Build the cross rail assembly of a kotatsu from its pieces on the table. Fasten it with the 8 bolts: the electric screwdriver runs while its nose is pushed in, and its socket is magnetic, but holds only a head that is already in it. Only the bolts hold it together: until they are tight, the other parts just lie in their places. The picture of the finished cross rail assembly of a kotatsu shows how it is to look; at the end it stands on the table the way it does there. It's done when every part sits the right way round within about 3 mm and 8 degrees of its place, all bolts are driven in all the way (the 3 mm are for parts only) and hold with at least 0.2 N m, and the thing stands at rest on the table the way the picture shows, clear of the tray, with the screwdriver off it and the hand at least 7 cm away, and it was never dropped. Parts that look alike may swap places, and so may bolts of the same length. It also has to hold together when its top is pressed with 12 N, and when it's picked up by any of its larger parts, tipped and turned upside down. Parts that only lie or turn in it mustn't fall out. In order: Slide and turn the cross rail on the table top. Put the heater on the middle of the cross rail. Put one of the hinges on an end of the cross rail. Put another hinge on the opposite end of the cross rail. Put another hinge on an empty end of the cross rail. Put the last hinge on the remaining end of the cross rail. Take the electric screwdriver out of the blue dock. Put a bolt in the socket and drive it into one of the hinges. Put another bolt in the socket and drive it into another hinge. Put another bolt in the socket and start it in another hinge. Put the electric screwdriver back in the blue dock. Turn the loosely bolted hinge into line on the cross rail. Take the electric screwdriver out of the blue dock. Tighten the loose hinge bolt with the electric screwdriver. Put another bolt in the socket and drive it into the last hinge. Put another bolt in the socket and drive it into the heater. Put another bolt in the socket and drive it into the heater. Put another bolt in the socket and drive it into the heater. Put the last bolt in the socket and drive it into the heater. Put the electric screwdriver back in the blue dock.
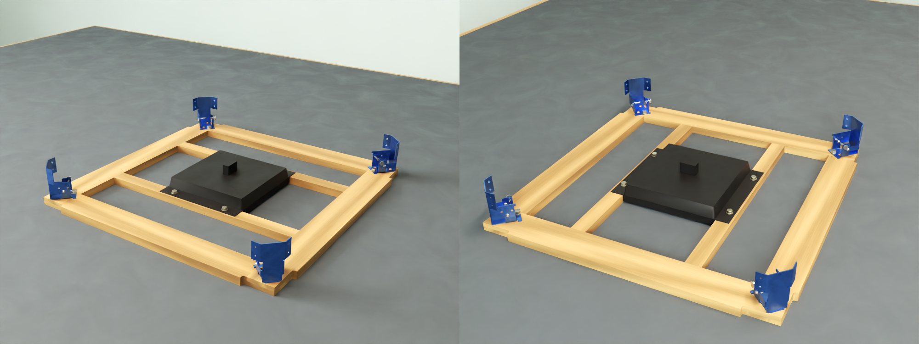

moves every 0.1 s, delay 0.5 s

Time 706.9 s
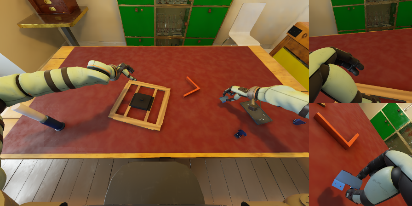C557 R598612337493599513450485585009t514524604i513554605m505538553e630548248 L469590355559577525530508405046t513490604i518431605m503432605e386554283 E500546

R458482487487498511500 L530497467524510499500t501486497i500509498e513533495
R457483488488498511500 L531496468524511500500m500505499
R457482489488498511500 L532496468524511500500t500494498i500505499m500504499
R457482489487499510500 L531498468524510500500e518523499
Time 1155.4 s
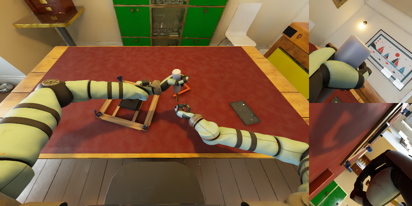C557 R535617324509512599402520507000t515535590i516545591m506538553e617584258 L529572323582483445447517417000t530445585i517470560m505471559e418563300 E500546

L498499496503512502500t499496498
L498498496503507501500
hold
hold
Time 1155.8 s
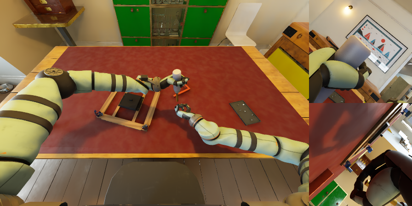C557 R535617324509512599402520507000t515534589i516545591m506538553e617584258 L528573320566488426429520433000t530445585i517470559m505471559e425555303 E500546

hold
Lt498496498
Li501492486
hold
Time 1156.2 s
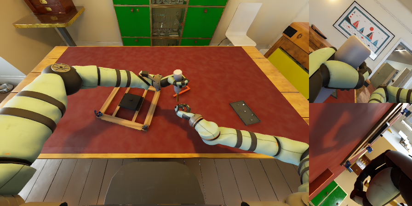C557 R535617324509512599402520507000t515534589i516545591m506538553e617584258 L528573318557491419421521442000t530445585i517470559m505471559e429553304 E500546

hold
L499498499
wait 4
Ri501496497
hold
Rt500503499
hold
hold
hold
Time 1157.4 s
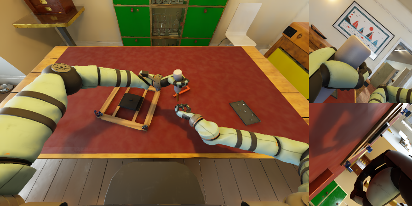C557 R535617324509512599402520507000t515534589i516545591m506538553e617584258 L528573319557491419421521442000t530445586i516470559m505471559e429553304 E500546

Li502492486
hold
hold
hold
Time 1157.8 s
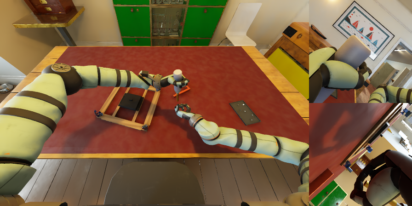C557 R535617324509512599402520507000t515534589i516545591m506538553e617584258 L528573319557491419421521442000t530445586i517470559m505471559e429553304 E500546

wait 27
Lt498495497
hold
hold
hold
hold
hold
Lm499490488
Lt499495497
hold
hold
hold
Lm501490488
hold
R498499500
R494499504
R490500507
R488500509
R489498507
R493495503
R497493499
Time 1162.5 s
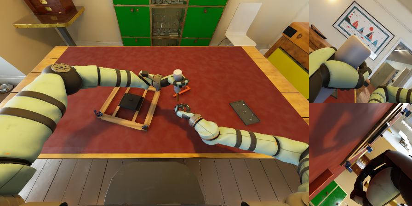C557 R534617325509512599402520507000t515534589i516545591m506538553e616585259 L528573319557491419421521442000t530445586i517470559m505471559e429553304 E500546

hold
R499497499
Lt498496497
hold
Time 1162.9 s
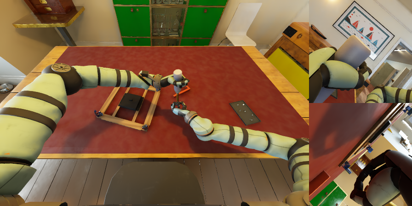C557 R530617328509513599402520507000t515534589i516545591m506538553e613587262 L528573319557491419421521442000t530445586i517470559m505471559e430553304 E500546

hold
R500498499
Lt498496498
R500498500
hold
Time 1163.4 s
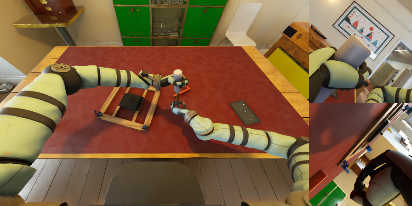C557 R529616328509512599402520507000t515534589i516545591m506538553e613586263 L528573319557491419421521442000t530445585i517470559m505471559e429553304 E500546

hold
hold
Lt498496498
hold
hold
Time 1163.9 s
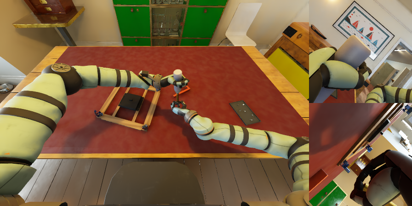C557 R530616328509512599402520507000t515534589i516545591m506538553e613586263 L528573319557491419421521442000t530445586i517470559m505471559e429553304 E500546

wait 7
R499497498
R499496498
R499496499
R499497499
R500499499
R500501499t501503499
R500502499
R500502499
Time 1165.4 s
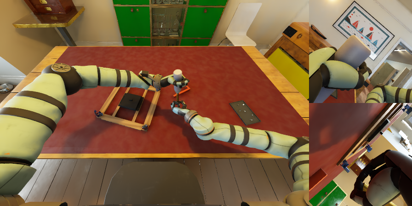C557 R530615328509512599402520507000t515534589i516545591m506538553e613586263 L528573319557491419421521442000t530445586i517470559m505471559e429553304 E500546

hold
R499499499t500502499i500498500m500500501 Lt499496498
R499499499t500503499
Rt500503498i500497499
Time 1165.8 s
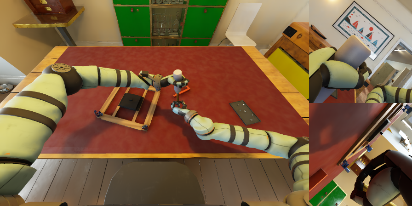C557 R530616328509512599402520507000t515534590i516545591m506538553e613586262 L528573319557491419421521442000t530445586i517470559m505471559e430554304 E500546

R499498499t500504498
Ri500497499m500500499
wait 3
Ri501496498 Lm499490488
R500499498t501505497
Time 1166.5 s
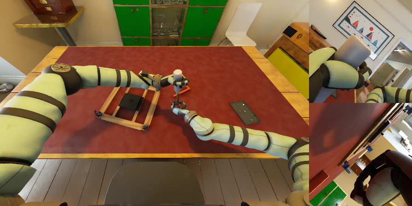C557 R530617328509512599402520507000t515535590i516543591m506538553e613587262 L528573319557491419421521442000t530445586i517470559m505471559e429553304 E500546

R502501497 Lt498495497
R506503494
R510502489
R511501486 Lm501490488
R512501486
R510501489
R507499492
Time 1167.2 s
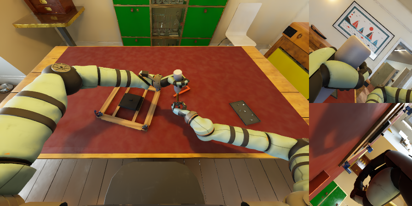C557 R531618327509512599402520507000t515535590i517543591m506538553e614587260 L528573319557491419421521442000t530445586i517470559m504471559e430553304 E500546

R503498494
R501499497
hold
hold
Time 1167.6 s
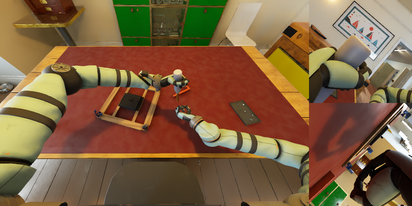C557 R537619322509513599402520507000t515535590i517543591m506538553e618585254 L528573319557491419421521442000t530445586i517470559m505471559e429554304 E500546

hold
hold
hold
hold
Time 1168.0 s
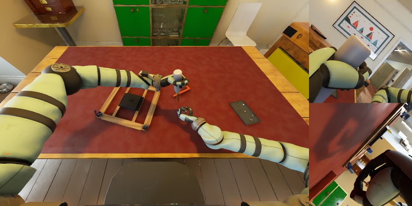C557 R538619320509512599402520507000t515535590i517543591m506538553e619584253 L528573319557491419421521442000t530445586i517470559m505471559e429554304 E500546

hold
hold
hold
Lt498495496
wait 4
Lt498496498
hold
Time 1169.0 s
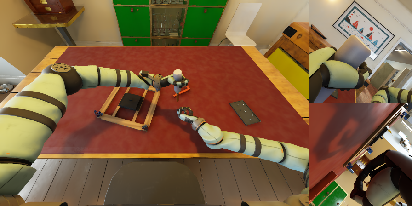C557 R538619320509512599402520507000t515535590i517543591m506538553e619584253 L528573319557491419421521442000t530445585i517470559m505471559e429554304 E500546

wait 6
Lt499496498
hold
hold
hold
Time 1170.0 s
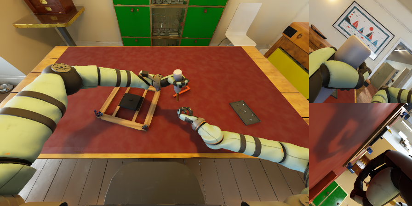C557 R538619320509512599402520507000t515535590i517543591m506538553e619584253 L528573319557491419421521442000t530445585i517470559m505471559e429554304 E500546

Lt498496498
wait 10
Lm499489488
hold
hold
hold
hold
Lm501490488
hold
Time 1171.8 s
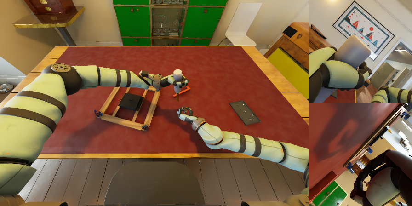C557 R538619320509512599402520507000t515535590i517543591m506538553e619584253 L528573319557491419421521442000t530445586i517470559m504471559e429554304 E500546

Li501492486
hold
hold
hold
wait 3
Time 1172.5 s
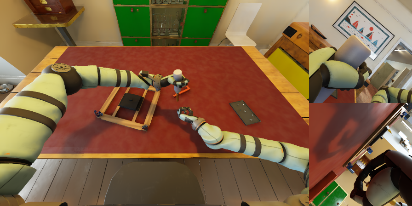C557 R538619320509512599402520507000t515535590i517543591m506538553e619584253 L528573319557491419421521442000t530445586i516470559m505471559e429554304 E500546

hold
hold
hold
hold
hold
hold
Li502492486
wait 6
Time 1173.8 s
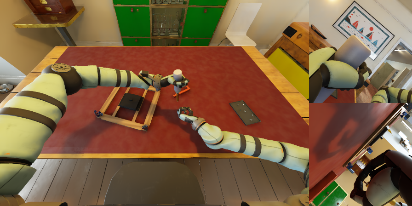C557 R538619320509512599402520507000t515535590i517543591m506538553e619584253 L528573319557491419421521442000t530445586i516470559m505471559e429554304 E500546

hold
Lt499496497
hold
hold
hold
hold
Lt498496498
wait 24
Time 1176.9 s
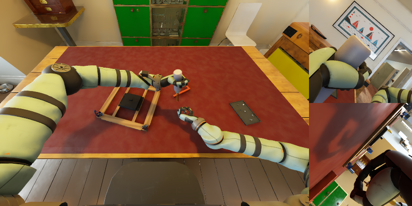C557 R538619320509512599402520507000t515535590i517543591m506538553e619584253 L528573319557491419421521442000t530445585i517470559m505471559e429554304 E500546

Lt498497498
hold
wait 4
Lt499496498
hold
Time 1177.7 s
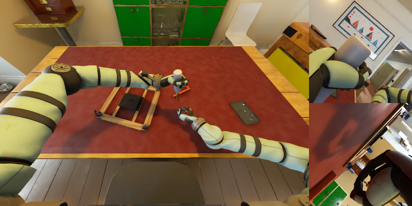C557 R538619320509512599402520507000t515535590i517543591m506538553e619584253 L528573319557491419421521442000t530445585i517470559m505471559e429554304 E500546

hold
Lm499489488
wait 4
Lm501490488
hold
hold
Lt498495497
